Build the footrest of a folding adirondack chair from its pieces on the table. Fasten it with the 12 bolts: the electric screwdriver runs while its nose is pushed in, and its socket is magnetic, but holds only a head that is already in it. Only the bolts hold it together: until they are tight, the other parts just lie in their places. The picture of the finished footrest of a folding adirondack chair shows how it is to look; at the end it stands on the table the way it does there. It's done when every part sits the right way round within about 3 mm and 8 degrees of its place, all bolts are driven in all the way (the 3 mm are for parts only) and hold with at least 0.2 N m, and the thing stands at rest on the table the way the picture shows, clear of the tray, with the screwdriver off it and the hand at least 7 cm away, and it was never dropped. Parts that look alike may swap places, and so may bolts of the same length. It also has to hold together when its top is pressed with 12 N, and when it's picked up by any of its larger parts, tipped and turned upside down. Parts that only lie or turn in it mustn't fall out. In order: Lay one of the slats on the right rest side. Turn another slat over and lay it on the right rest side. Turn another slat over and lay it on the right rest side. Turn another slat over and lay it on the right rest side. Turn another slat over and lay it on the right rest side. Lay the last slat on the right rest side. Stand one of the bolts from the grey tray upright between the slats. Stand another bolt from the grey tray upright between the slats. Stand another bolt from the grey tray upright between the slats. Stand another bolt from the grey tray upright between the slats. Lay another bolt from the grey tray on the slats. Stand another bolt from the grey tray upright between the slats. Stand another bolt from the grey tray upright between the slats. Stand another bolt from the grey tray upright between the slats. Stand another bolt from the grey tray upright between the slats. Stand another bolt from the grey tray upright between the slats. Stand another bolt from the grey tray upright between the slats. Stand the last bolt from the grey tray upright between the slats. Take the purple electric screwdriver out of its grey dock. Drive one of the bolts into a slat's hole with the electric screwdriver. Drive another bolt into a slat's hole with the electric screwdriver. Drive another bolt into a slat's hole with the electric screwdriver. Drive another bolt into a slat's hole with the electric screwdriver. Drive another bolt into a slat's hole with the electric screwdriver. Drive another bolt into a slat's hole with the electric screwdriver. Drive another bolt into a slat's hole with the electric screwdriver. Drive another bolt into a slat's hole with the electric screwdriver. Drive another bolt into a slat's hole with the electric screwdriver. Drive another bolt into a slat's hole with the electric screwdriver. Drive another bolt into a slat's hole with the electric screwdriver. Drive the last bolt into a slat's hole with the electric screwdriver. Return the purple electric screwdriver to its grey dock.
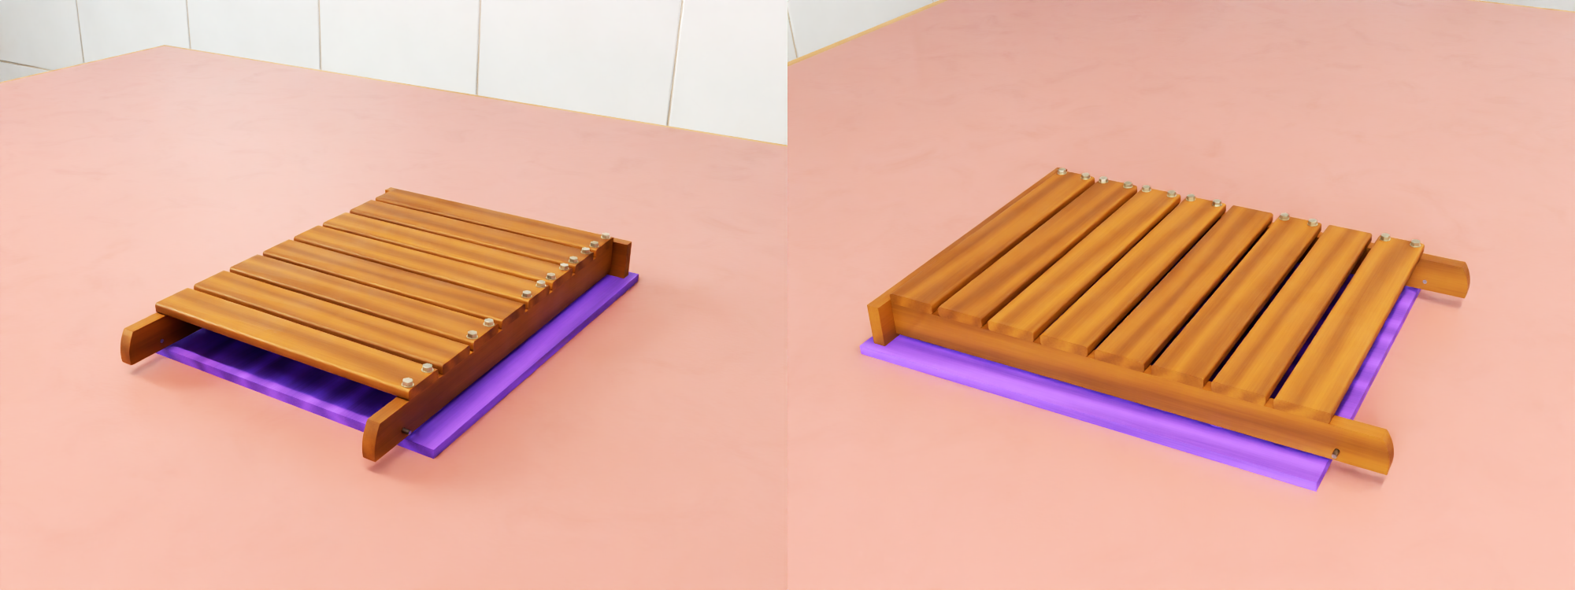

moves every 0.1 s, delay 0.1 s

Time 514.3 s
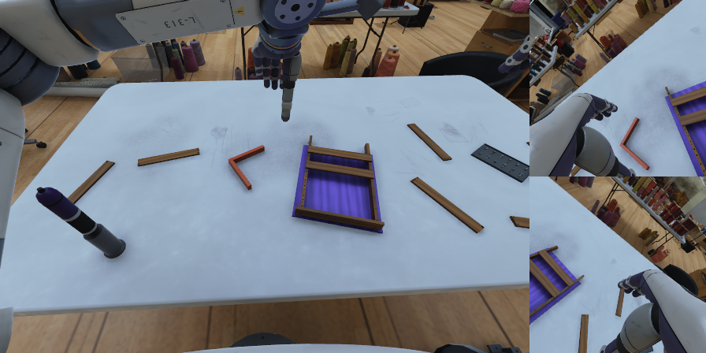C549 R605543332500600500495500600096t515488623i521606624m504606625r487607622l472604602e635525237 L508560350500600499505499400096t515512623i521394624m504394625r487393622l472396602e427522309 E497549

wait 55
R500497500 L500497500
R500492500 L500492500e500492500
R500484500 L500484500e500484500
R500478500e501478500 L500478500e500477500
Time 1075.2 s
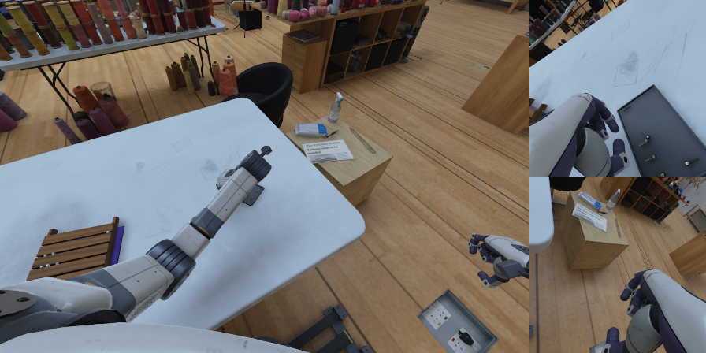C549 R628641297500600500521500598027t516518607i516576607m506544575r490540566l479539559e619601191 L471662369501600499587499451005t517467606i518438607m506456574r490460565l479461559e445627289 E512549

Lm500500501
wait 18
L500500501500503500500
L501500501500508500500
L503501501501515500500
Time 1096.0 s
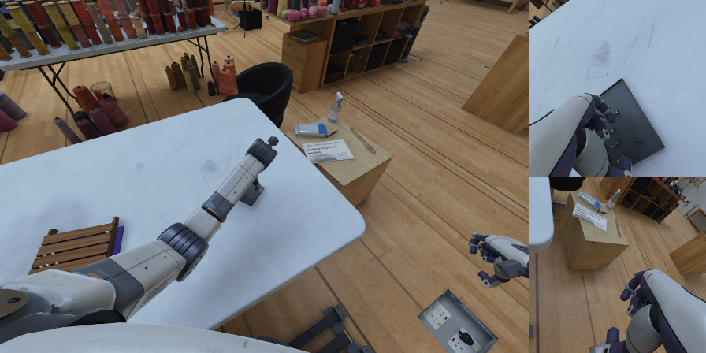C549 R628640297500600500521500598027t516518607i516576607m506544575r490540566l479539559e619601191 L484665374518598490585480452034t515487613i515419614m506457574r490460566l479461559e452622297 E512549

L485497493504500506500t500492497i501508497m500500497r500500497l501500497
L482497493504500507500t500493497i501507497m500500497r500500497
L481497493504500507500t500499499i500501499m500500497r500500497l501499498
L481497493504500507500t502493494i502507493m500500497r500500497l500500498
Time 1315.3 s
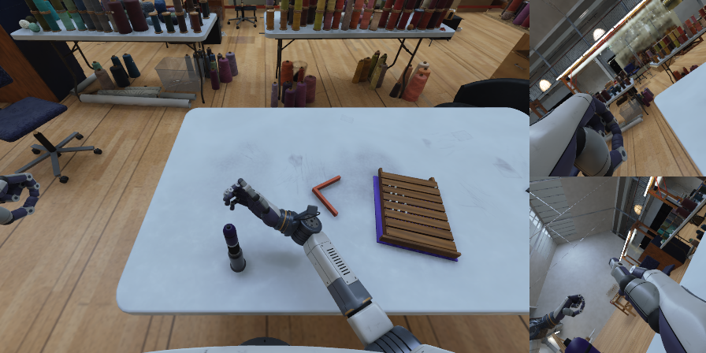C549 R476622323413475456461478589000t564596580i523580605m505584611r487578606l469568591e562637250 L380597316500582557500557418000t518459606i520448607m507455562r490457556l478458551e392612199 E500549

hold
hold
hold
hold
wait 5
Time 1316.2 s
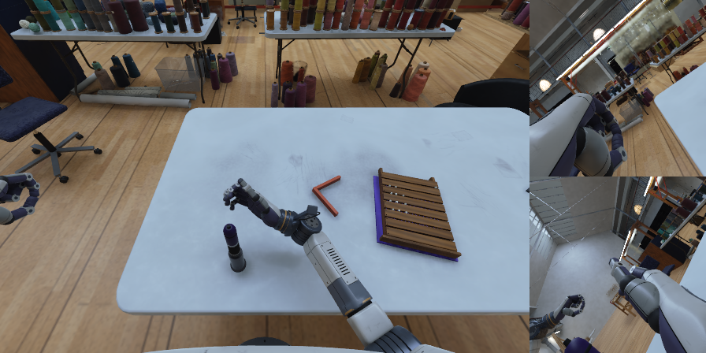C549 R476622323413475456461478589000t564596580i523580605m505584611r487578606l469568591e562637250 L380597316500582557500557418000t518459606i520448607m507455562r490457556l478458551e392612198 E500549

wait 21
R499500498
R496498491e507500496
R491497482e510500492
R487496474
R486496470
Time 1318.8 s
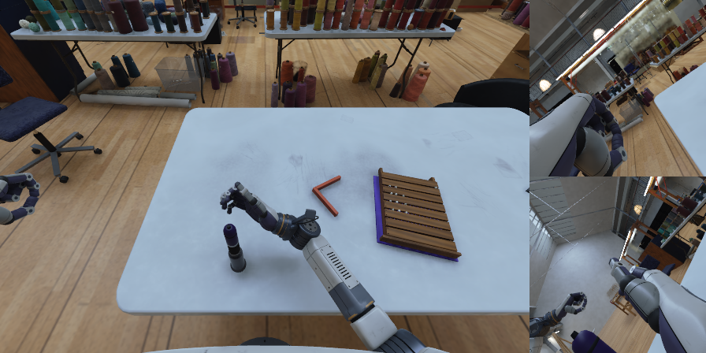C549 R474621319413475456461478589000t564596580i523580605m505584611r487578606l469568591e564637248 L380597316500582557500557418000t518459606i520448607m507455562r490457556l478458551e392612198 E500549

R488497471
R492499475
R497501479
R501502482
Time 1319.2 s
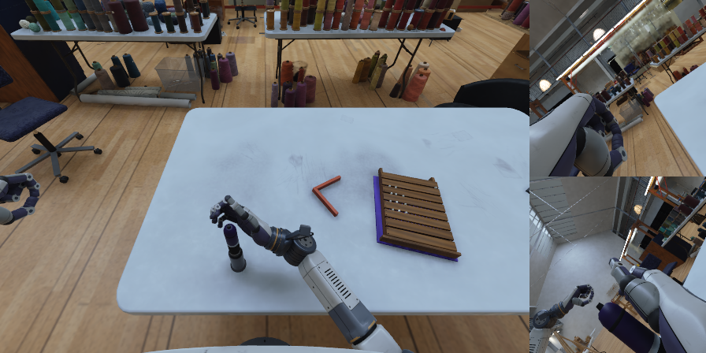C549 R470620307413475456461478590000t564596580i523580605m505584611r487578606l469568591e565638238 L380597316500582557500557418000t518459606i520448607m507455562r490457556l478458551e392612198 E500549

R504503483
R504503485e508500487
R504503487
R503502491
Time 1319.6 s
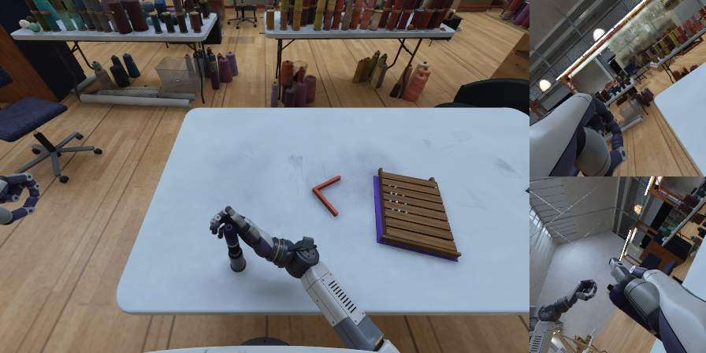C549 R471621302413476457461478590000t564596580i523580605m505584611r487578606l469568591e566638234 L380597316500582557500557418000t518459606i520448607m507455562r490457556l478458551e392612199 E500549

R503502494
R502501497
hold
hold
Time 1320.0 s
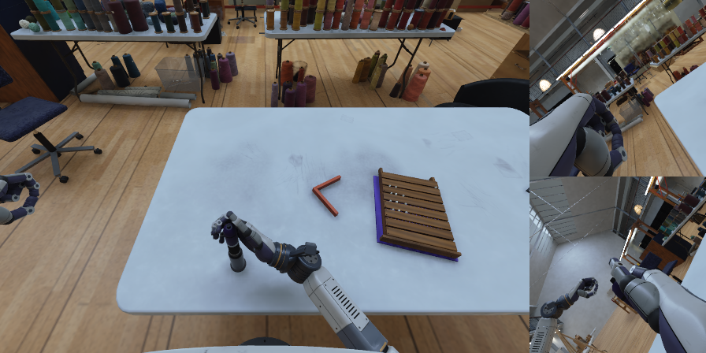C549 R472622299413476456461478589000t564596580i523580605m505584611r487578606l469568591e568638231 L380597316500582557500557418000t518459606i520448607m507455562r490457556l478458551e392612199 E500549

R500500500i499487493m500486492r501486492l501490493
hold
Ri499488492m500487491r501487492l501490493
Ri500498498m500497498r500498498l500498498
Ri500497498m500497498r500497498l500498498
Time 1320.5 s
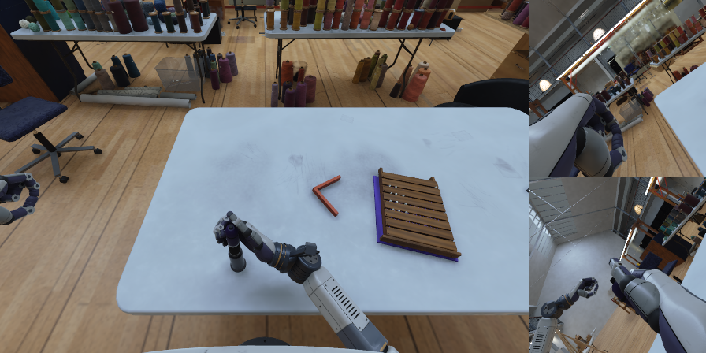C549 R472622299413475456461478589000t564596580i522567597m505569602r488563597l470558584e568638231 L380597316500582557500557418000t518459606i520448607m507455562r490457556l478458551e392612199 E500549

Ri500497497m500496497r500497497l500498498
Ri500496497
Ri500496496m500496496r500496497l501498498
Ri500496496m500496496r500496496l501498498
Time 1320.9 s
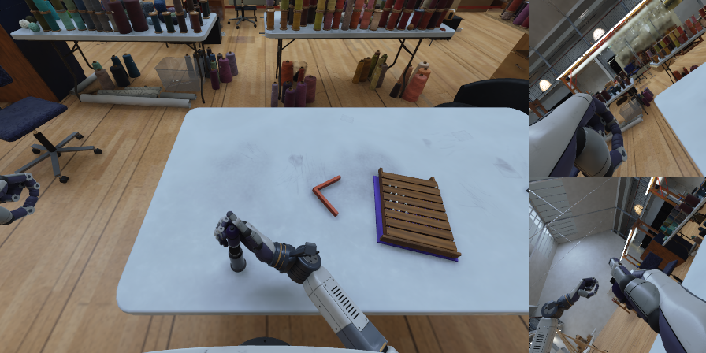C549 R472622299414475456461478589000t565596579i522565595m505565599r488561594l470556583e568638231 L380597316500582557500557418000t518459606i520448607m507455562r490457556l478458551e392612199 E500549

Ri500495496m500495495r500496496l500497497
Ri500496496m500496495r500497496
Rm500497496r500498497l500498498
R501501501i500497496m500497496r500498497
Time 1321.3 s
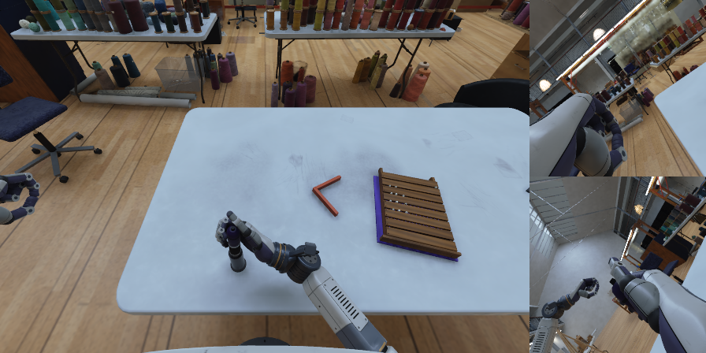C549 R472621299414475456461478589000t565596579i522561593m505559593r488556589l470554581e567638231 L380597316500582557500557418000t518459606i520448607m507455562r490457556l478458551e392612199 E500549

R499500501m500497496r500498497
R498499502r500498497
R497499502i500497497m500498496r500498497
R497498502i500497497m500498496r500498497l500499499
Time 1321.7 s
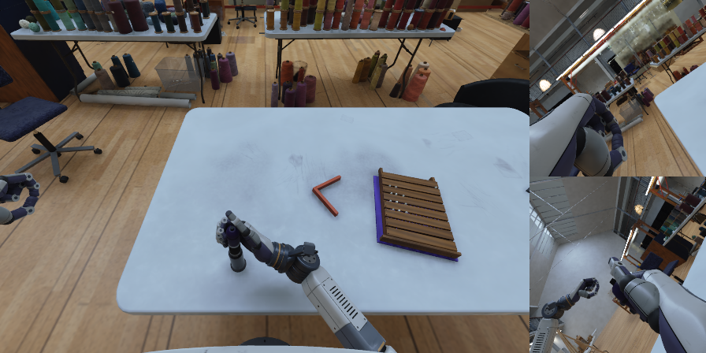C549 R471621299414475456461478589000t565596579i522560592m505557589r488553585l470553580e567638232 L380597316500582557500557418000t518459606i520448607m507455562r490457556l478458551e392612199 E500549

R497498502m500498496r500498497l500499499
R497498502i500497497m500498496r500498497l500499499
R496498502i500497497m500498496r500498497l500499499
R496497502i500497497m500498496r500498497l500499499
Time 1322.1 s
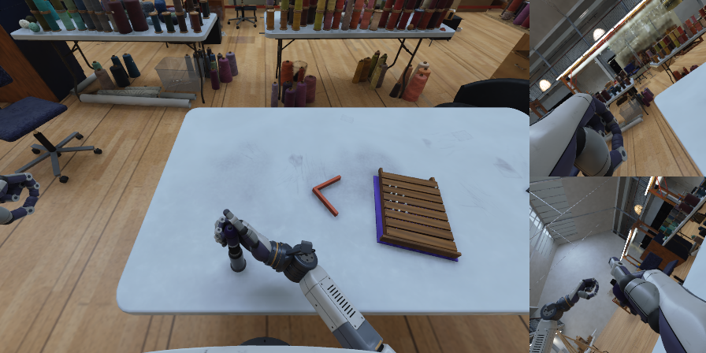C549 R469621300414474457461478590000t565596579i522558591m505554587r488551583l470552579e566638232 L380597316500582557500557418000t518459606i520448607m507455562r490457556l478458551e392612199 E500549

R496497502i500497497m500498496r500499497l500499499
R496498501i500497497m500498496r500499497l500499499
R497498501i500497497m500498496r500499497l500499499
Ri499497497r500499497l500499499
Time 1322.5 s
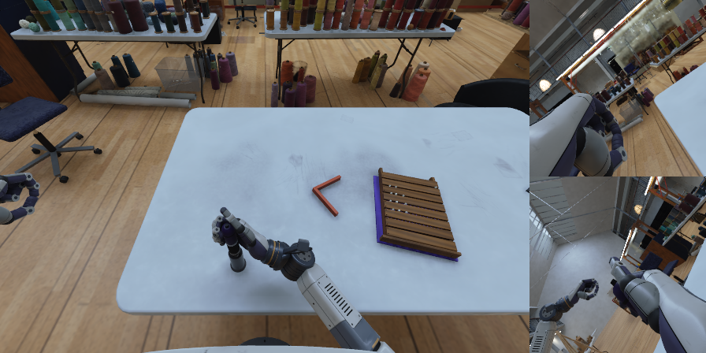C549 R468620301414475457461479590000t565596578i523555590m505551585r488549580l470551578e565639233 L380597316500582557500557418000t518459606i520448607m507455562r490457556l478458551e392612199 E500549

Ri499498496m500498496r500499497l500499499
Ri499498496r500499497l501499499
Ri499498496m500499496r500499497l501499499
Ri500498496m500499496r500499497l500499499
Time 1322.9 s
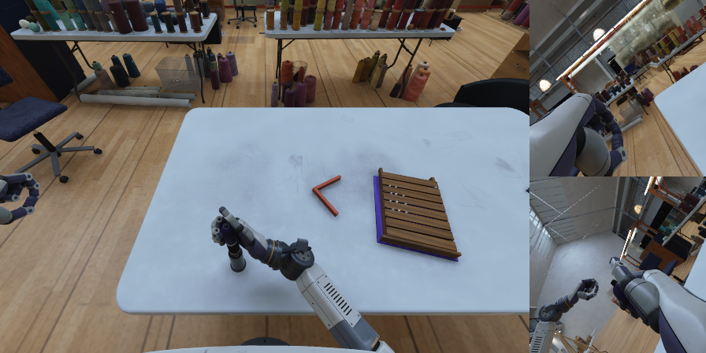C549 R467620301413475457461479590000t564597578i522553589m505549584r488547579l471550577e565639233 L380597316500582557500557418000t518459606i520448607m507455562r490457556l478458551e392612199 E500549

Ri500498496r500499497l500499499
Ri500498496m500499496l500499499
Ri500498496m500499495r500499497l500499499
R500496500i500498496l500499499 L505502504499501500500
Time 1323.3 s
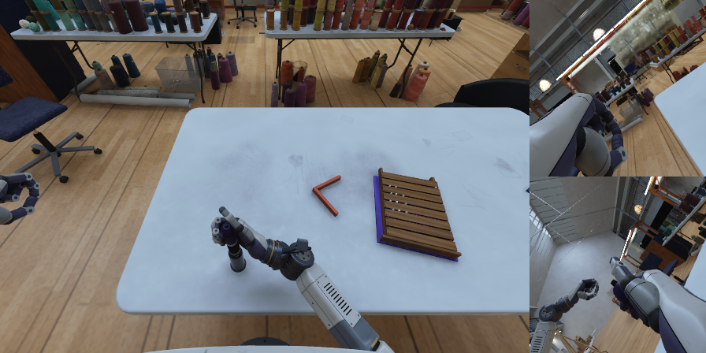C549 R467620301414475457461478590000t564597578i522552588m505548583r488545578l471549575e565639233 L380597316500582557500557418000t518459606i520448607m507455562r490457556l478458551e392612199 E500549

R500491500i500498496m500499495r500499496l500499499 L511505509498502499500
R500484501i500498496m500499495l500499498 L521510518496504499500
R501479501i500498496 L530516525494505498500
R501470501i500498496m500499495r500499496 L536519530492507498500
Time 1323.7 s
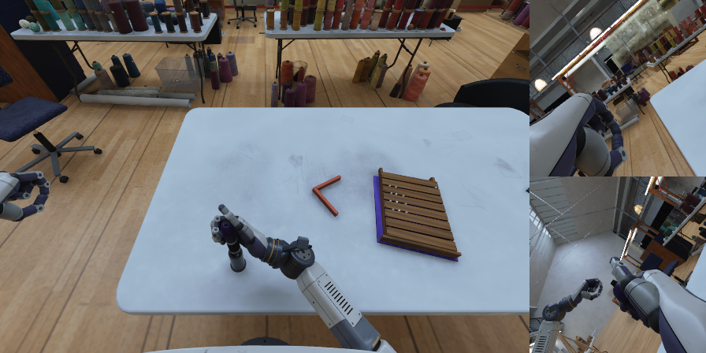C549 R467617301414475457461478590000t564597578i522550588m505547582r488544577l471548574e566638234 L384599320502583555498555417000t518459606i520448607m507455562r490457556l478458551e390612201 E500549

R501461500i500498496l500499498 L539520531492507498500
R501454499i500498496m500499495e519495521 L540521531492508498500
R501451498i500498496 L541522532492507498500
R503454502i500498496m500499495r500499496 L540522532492508498500
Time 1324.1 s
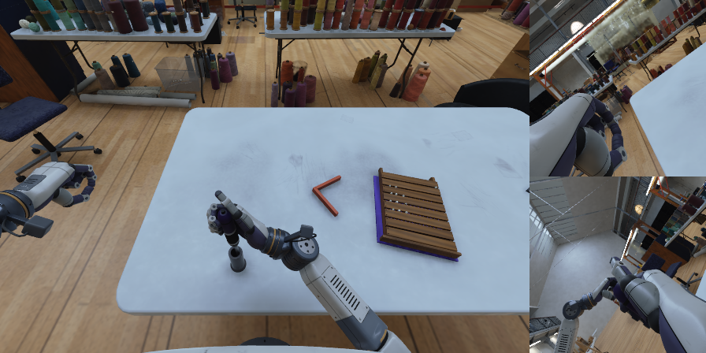C549 R468603301414475456461478590000t564597578i522549587m505546582r488543577l471547572e570638239 L399608331510589545492546412000t518459606i520448607m507455562r490457556l478458551e383611214 E500549

R505461509501502499500i500498496l500499498 L540522532492508498500e494502546
R510477524501503500500i500498496 L539522531492508498500
R515493537500505500500i500498496m500499495 L541522531492507498500
R520505547500506501500r500500496 L540522531492507498500
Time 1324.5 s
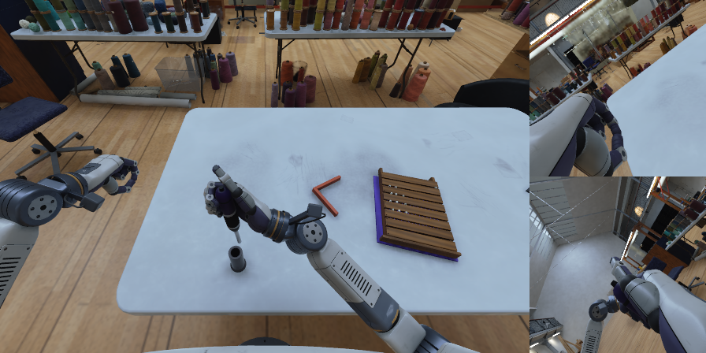C549 R470588304413475458463478590000t564597578i522548587m505545582r488542577l471546572e576635250 L415617343516593533483536408000t518459606i520448607m507455562r490457556l478458551e380611232 E500549

R522508550500507501500m500499494 L540521532492507497500
R522508550500507501500i500498496 L541521532492508497500
R522507550500507500500e495497518 L543523532492508497500
R522508549500507500500 L543523532492508498500
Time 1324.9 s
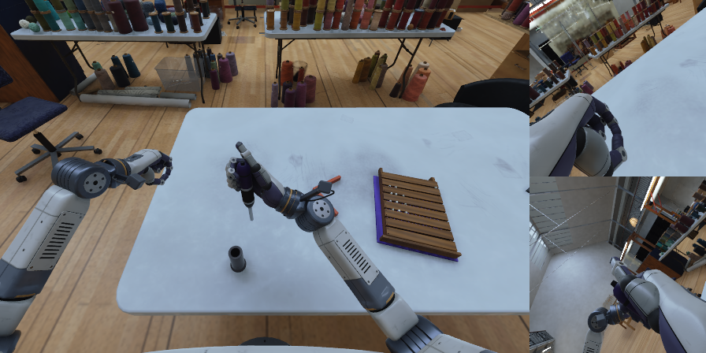C549 R478590324410474466471478593000t564597578i522548587m505544581r488542576l471546572e573635254 L431626355522595520475526407000t518459606i520448607m507455562r490457556l478458551e385614251 E500549

R523509549501507500500i500498495r500500496 L541523533492507498500
R522509546501506500500 L540521533492507498500
R521508543500506500500 L541521533492507498500
R517507536500505500500 L541520533492507498500
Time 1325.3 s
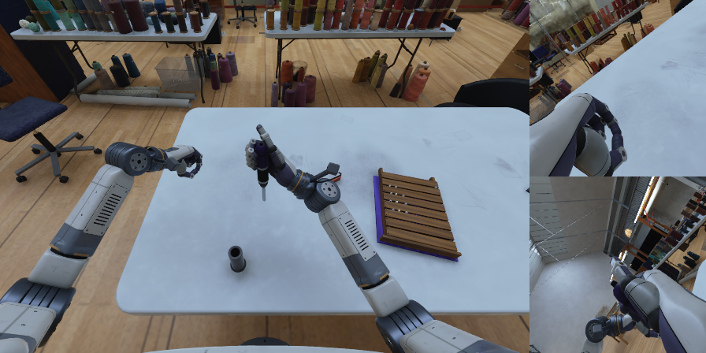C549 R486594343407473473479477595000t564597578i522547586m505544581r489542576l471546571e569633261 L447635368526596507466516407000t518459606i520448607m507455562r490457556l478458551e397617269 E500549

R514505529500504500500r500500495 L540520533492507498500
R510503521500503500500e499494512 L538519532493507498500
R506501515 L535518530493507498500
R503500509500502499500 L530516525494506498500
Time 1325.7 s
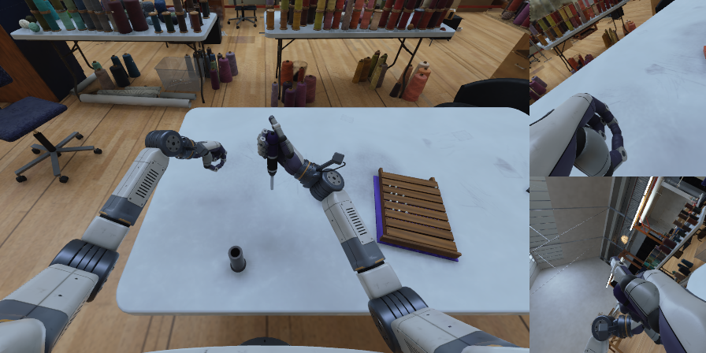C550 R492596356406472478485477596000t564597578i522547586m505544581r489542576l471546571e567631267 L463643380529595493457506410000t518459606i520448607m507455562r490457556l478458551e412614286 E500549

R502500505 L524513518496504499500
R501499502 L518509512497502499500
L512506508498501500500
L507504505499501500500
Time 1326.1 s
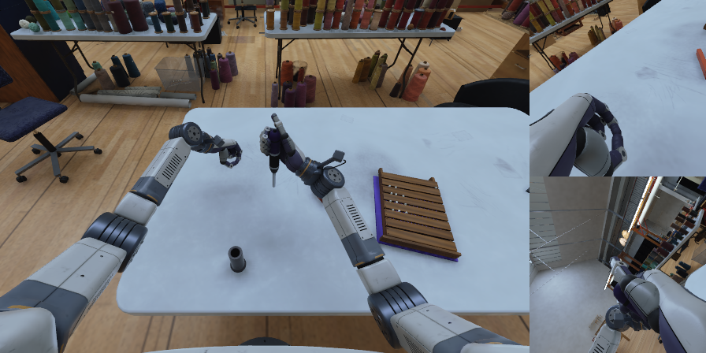C550 R493597359406472480486477596000t564597578i522547586m505544581r489542576l471546571e567631269 L474648388530594484451501413000t518459606i520448607m507455562r490457556l478458551e424608297 E500549

L504502503
L502501501
hold
hold
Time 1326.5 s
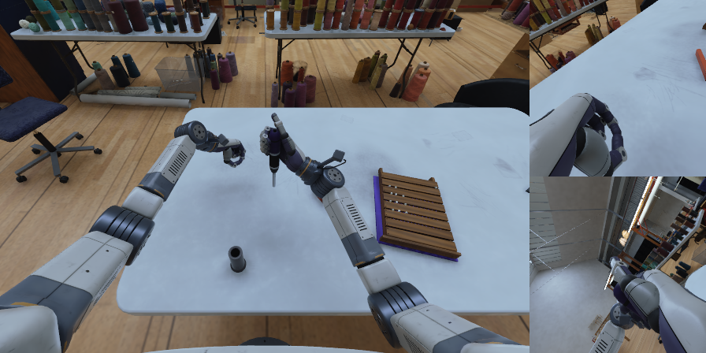C549 R493597359406472480486477596000t564597578i522547586m505544581r489542576l471546571e567631269 L476650390530594483450500413000t518459606i520448607m507455562r490457556l478458551e427607299 E500549

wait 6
B500496500
B500488500
B500478500
B500469500
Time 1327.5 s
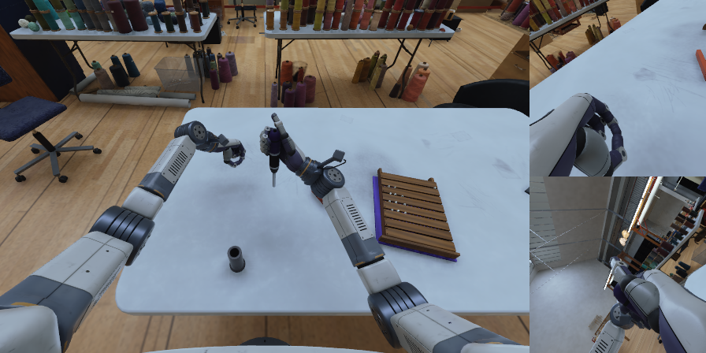C549 R494597359406473480486477596000t564597578i522547586m505544581r489542576l471546571e568631269 L476650390530594483450500413000t518459606i520448607m507455562r490457556l478458551e428607299 E500549

B500460500
B500452501
B500446501
B500440501
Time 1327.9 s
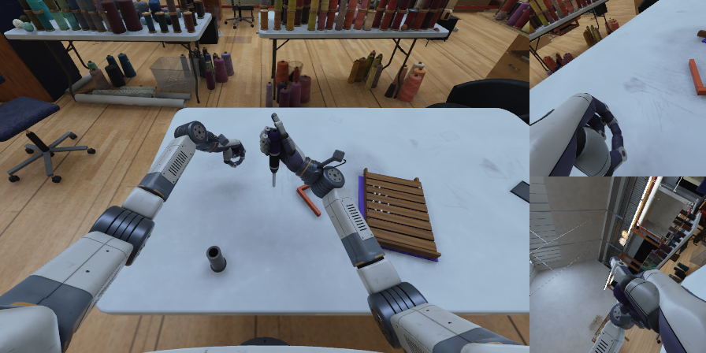C549 R493597359406472480486477596000t564597578i522547586m505544581r489542576l471546571e570631269 L476650390530594483450500413000t518459606i520448607m507455562r490457556l478458551e430607299 E500549

B500436500
B500432500
B500430500
B500429501
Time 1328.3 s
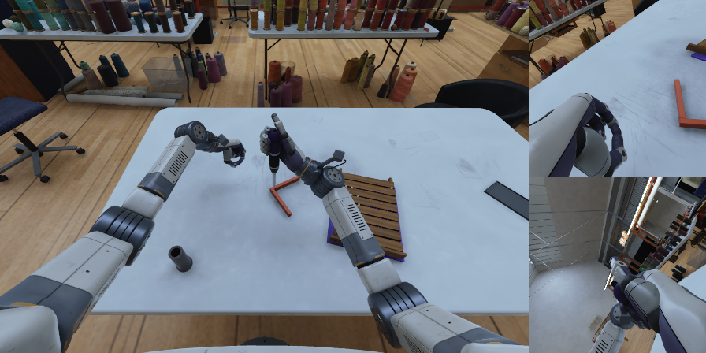C549 R493597359406472480486477596000t564597578i522547586m505544581r489542576l471546571e567631269 L476650390530594483450500413000t518459606i520448607m507455562r490457556l478458551e427607299 E500549

B500429501
B500432501
B500434500
B499438500
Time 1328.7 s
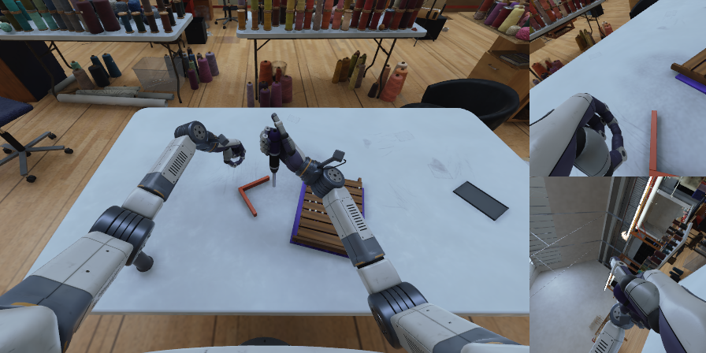C549 R493597359406472480486477596000t564597578i522547586m505544581r489542576l471546571e567631269 L476650390530594483450500413000t518459606i520448607m507455562r490457556l478458551e427607299 E500549

B499444500
B500450501
B500458501
B500466500
